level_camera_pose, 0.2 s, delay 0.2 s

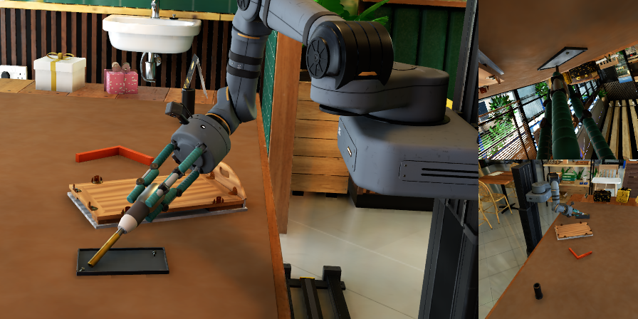R -136 449 1243, -51 47 -72, 86 35 -37, 37. Base. Camera 528, 2 28 96, 100 -6 0
R466612561449547428586535463037 B500500500

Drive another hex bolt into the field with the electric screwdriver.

R464613560451547427587535465020
